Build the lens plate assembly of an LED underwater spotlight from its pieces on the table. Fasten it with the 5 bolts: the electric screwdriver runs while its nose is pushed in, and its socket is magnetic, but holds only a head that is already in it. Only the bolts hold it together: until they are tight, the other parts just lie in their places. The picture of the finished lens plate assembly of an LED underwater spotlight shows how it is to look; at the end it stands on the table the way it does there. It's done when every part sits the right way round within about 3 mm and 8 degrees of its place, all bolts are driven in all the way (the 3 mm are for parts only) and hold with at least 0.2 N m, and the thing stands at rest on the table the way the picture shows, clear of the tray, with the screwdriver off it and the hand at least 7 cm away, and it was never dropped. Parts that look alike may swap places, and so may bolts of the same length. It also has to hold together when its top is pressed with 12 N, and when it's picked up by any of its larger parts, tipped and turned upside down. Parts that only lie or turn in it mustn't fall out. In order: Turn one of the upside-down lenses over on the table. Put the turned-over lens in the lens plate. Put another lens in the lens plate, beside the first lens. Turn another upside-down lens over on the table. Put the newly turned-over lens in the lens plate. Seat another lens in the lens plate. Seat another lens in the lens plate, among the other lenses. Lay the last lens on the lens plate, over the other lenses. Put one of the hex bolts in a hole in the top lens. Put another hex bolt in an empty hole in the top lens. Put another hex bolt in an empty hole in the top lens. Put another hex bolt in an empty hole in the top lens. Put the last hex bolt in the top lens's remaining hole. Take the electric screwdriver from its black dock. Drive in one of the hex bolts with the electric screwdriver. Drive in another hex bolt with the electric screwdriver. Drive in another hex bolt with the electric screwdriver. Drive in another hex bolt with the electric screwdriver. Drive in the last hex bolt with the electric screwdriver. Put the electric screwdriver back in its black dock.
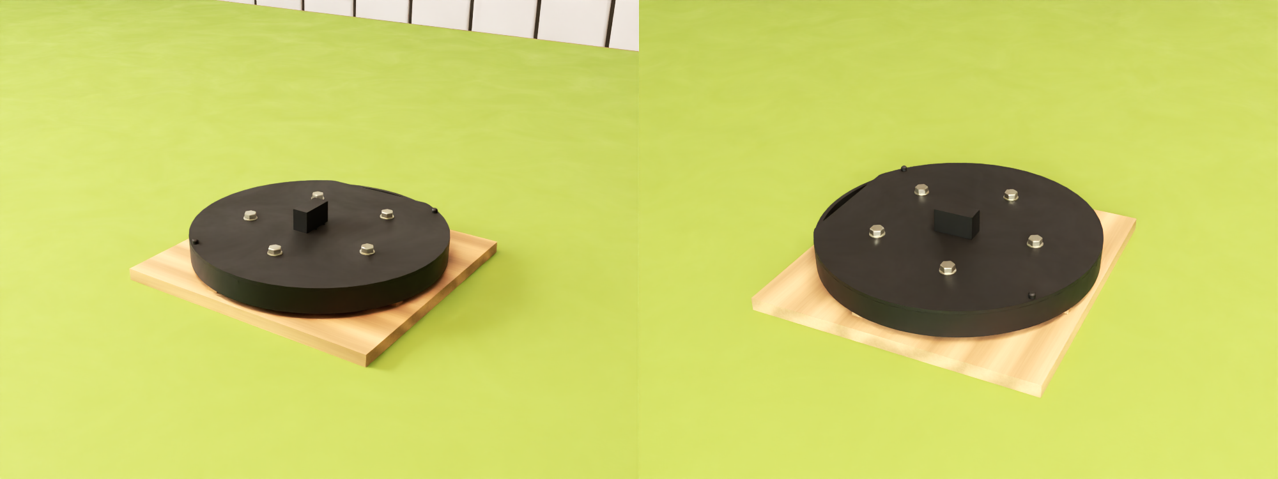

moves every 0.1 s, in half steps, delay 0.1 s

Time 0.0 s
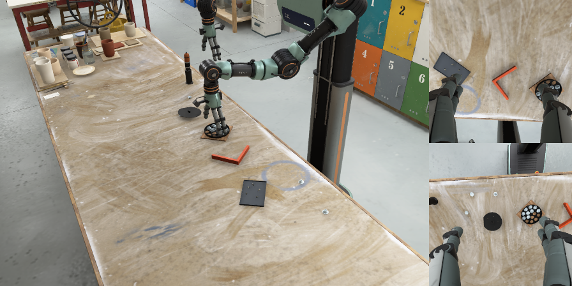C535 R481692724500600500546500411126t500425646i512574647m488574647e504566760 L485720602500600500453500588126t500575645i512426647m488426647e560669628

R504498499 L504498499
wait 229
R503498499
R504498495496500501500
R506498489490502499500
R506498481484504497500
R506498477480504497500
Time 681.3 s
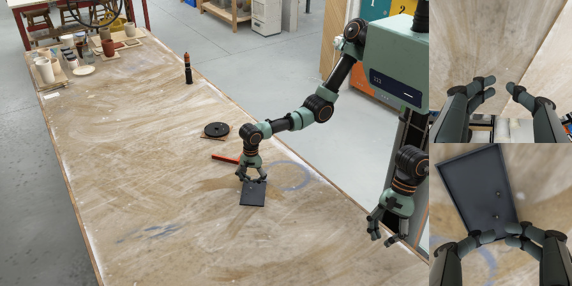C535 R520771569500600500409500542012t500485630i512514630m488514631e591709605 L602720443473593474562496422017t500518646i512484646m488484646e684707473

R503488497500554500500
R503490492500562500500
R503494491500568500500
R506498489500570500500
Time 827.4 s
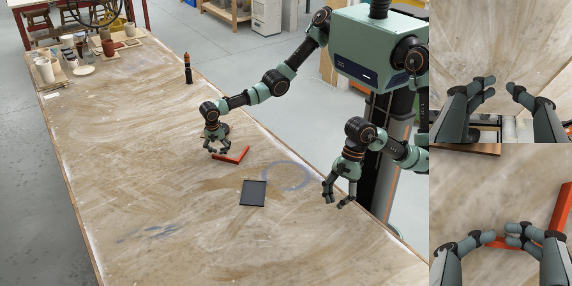C535 R487771623511599511598491480012t500485629i512514631m488514631e553698646 L579720481473593474562496421017t500518646i512484646m488484646e661707511

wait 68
R501500503
R499504502
R499506502
R500508500
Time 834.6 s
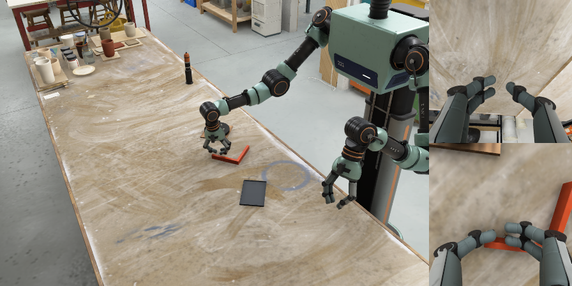C535 R487772623511599511598491480012t500485629i512514631m488514631e553698646 L579720481473593474562496421017t500518646i512484646m488484646e661707511

R502508501
R502504501
R502502501
R502502501
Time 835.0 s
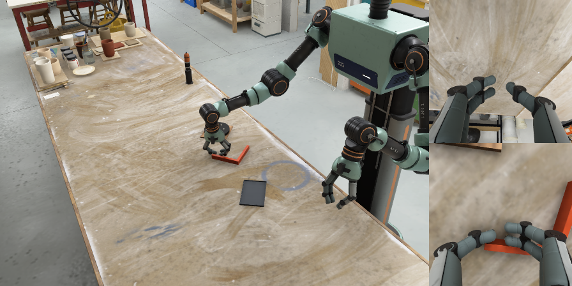C535 R487773623511599511598491480012t500485629i512514631m488514631e552697646 L579720481473593474562496421017t500518646i512484646m488484646e661707511

R504502501
hold
hold
R501498503
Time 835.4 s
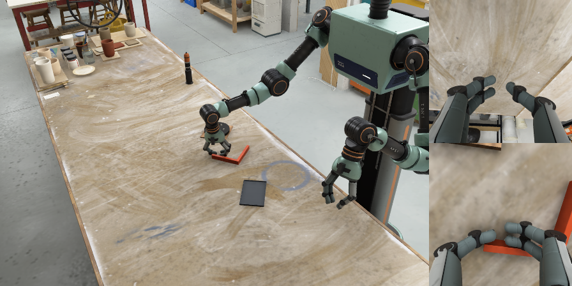C535 R487774623511599511598491480012t500485629i512514631m488514631e552697646 L579720481473593474562496421017t500518646i512484646m488484646e661707511

hold
hold
hold
hold
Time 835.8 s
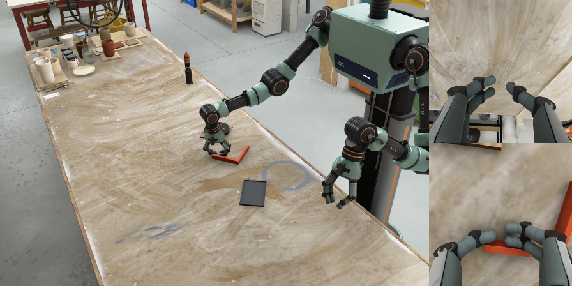C535 R487774623511599511598491480012t500485629i512514631m488514631e552697646 L579720481473593474562496421017t500518646i512484646m488484646e661707511

hold
hold
hold
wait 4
R504500501
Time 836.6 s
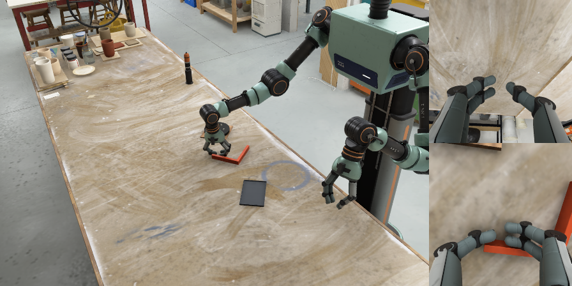C535 R487774623511599511598491480012t500485629i512514631m488514631e552697646 L579720481473593474562496421017t500518646i512484646m488484646e661707511

hold
hold
hold
R501498503
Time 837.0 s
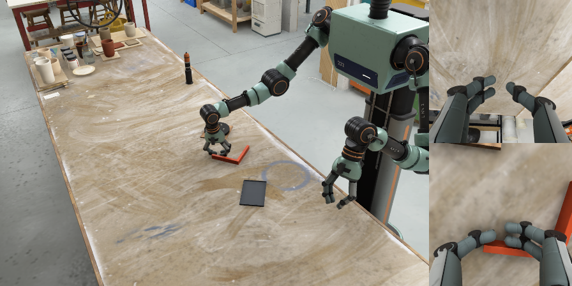C535 R487774623511599511598491480012t500485629i512514631m488514630e552697646 L579720481473593474562496421017t500518646i512484646m488484646e661707511

hold
hold
hold
hold
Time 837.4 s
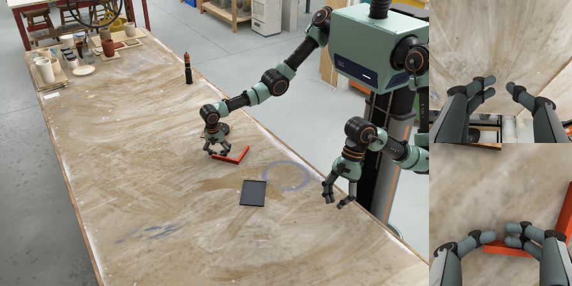C535 R487774623511599511598491480012t500485629i512514631m488514630e552697646 L579720481473593474562496421017t500518646i512484646m488484646e661707511

Rm500501501
hold
hold
hold
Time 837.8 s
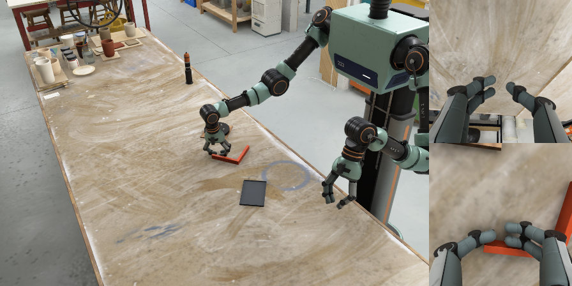C535 R487774623511599511598491480012t500485629i512514631m488514630e552697646 L579720481473593474562496421017t500518646i512484646m488484646e661707511

R502500501
hold
hold
R503500503
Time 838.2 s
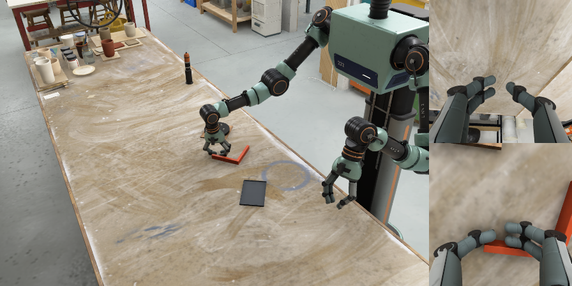C535 R487774623511599511598491480012t500485629i512514631m488514630e552697646 L579720481473593474562496421017t500518646i512484646m488484646e661707511

hold
Rm500501501
hold
hold
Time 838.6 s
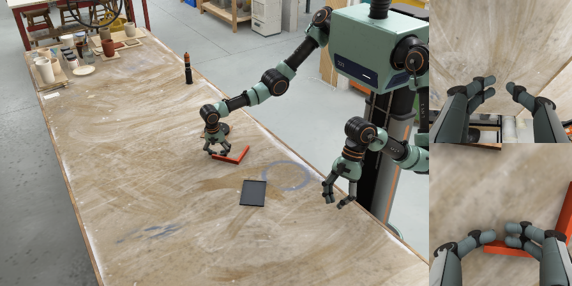C535 R487774623511599511598491480012t500485629i512514631m488514630e552697646 L579720481473593474562496421017t500518646i512484646m488484646e661707511

hold
hold
Rm500501502
hold
hold
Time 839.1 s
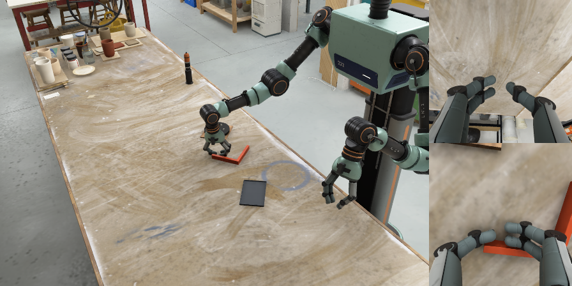C535 R487774623511599511598491480012t500485629i512514631m488514630e552697646 L579720481473593474562496421017t500518646i512484646m488484646e661707511

hold
Rm500502502
hold
hold
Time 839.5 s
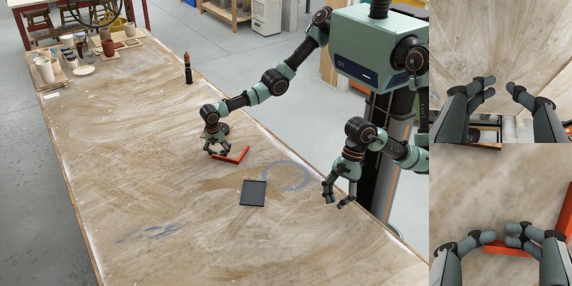C535 R487774623511599511598491480012t500485629i512514631m488513631e552697646 L579720481473593474562496421017t500518646i512484646m488484646e661707511

hold
hold
Rm500503501
hold
hold
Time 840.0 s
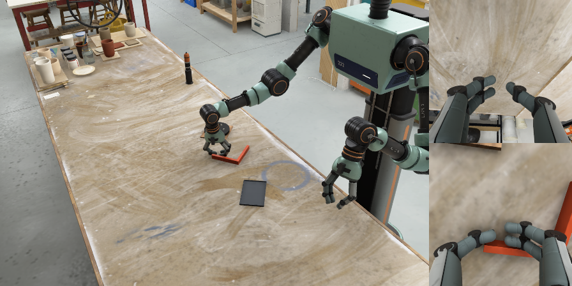C535 R487774623511599511598491480012t500485629i512514631m488514631e552697646 L579720481473593474562496421017t500518646i512484646m488484646e661707511

hold
Rm500502502
hold
hold
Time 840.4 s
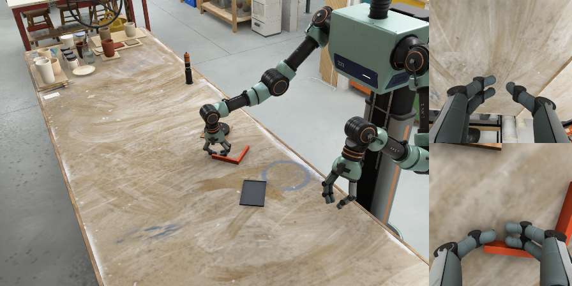C535 R487774623511599511598491480012t500485629i512514631m488515630e552697646 L579720481473593474562496421017t500518646i512484646m488484646e661707511

Rm500501502
hold
Rm500500501
hold
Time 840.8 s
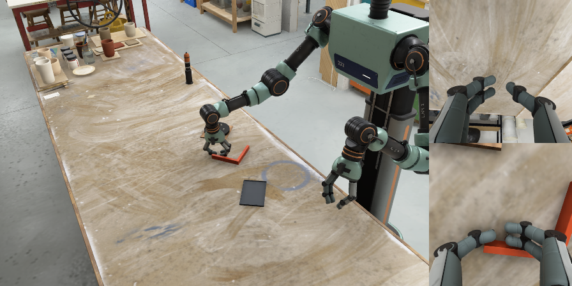C535 R487774623511599511598491480013t500485629i512514631m488515631e552697646 L579720481473593474562496421017t500518646i512484646m488484646e661707511

hold
hold
hold
hold
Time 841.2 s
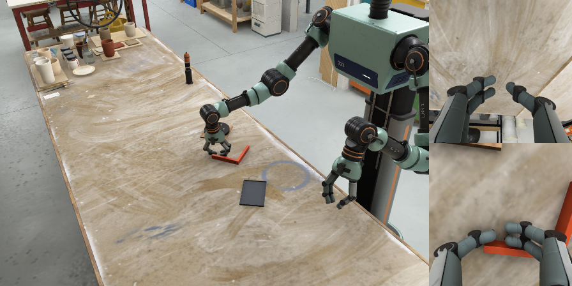C535 R487774623511599511598491480012t500485629i512514631m488514631e552697646 L579720481473593474562496421017t500518646i512484646m488484646e661707511

hold
hold
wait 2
Rm500500501
Rm500500501
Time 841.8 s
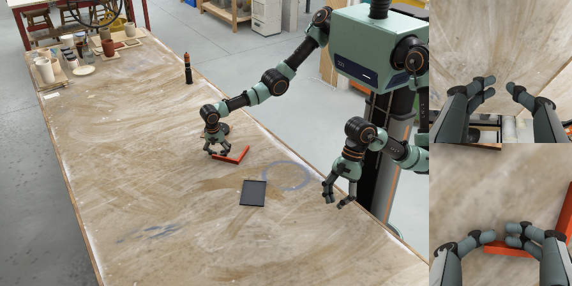C535 R487774623511599511598491480012t500485629i512514631m488514631e552697646 L579720481473593474562496421017t500518646i512484646m488484646e661707511

Rm500501500
R503500503m500501500
R504500506
R506498506
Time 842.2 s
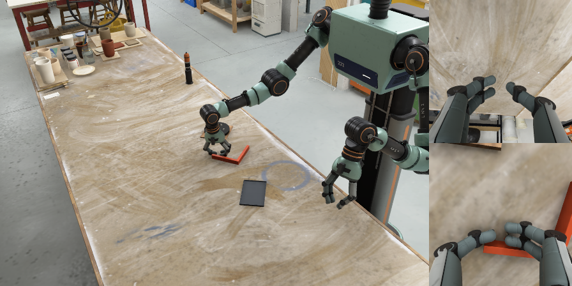C535 R487775623511599511598491480012t500485629i512514631m488514630e552697646 L579720481473593474562496421017t500518646i512484646m488484646e661707511

R506498506
R506498506
R504498506m500500501
R504498506
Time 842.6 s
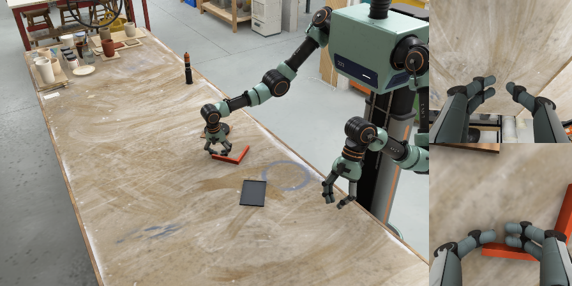C535 R488775624511599511598491480012t500485629i512514631m488514631e554699647 L579720481473593474562496421017t500518646i512484646m488484646e661707511

R504498506
R506498506
hold
R505498504
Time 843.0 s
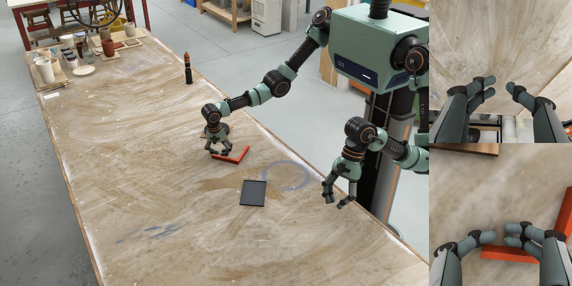C535 R489775625511599511598491480012t500485629i512514631m488514631e555700648 L579720481473593474562496421017t500518646i512484646m488484646e661707511

R505498504
Rm500500499
hold
hold
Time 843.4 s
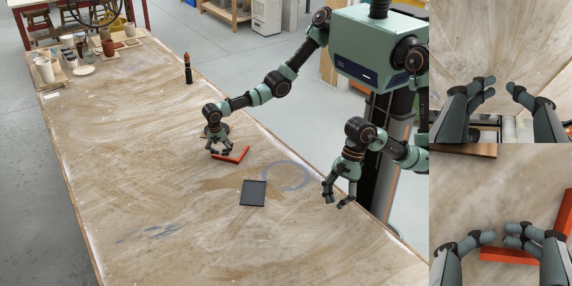C535 R489775626511599511598491480012t500485629i512514631m488514631e555701648 L579720481473593474562496421017t500518646i512484646m488484646e661707511

hold
hold
hold
hold
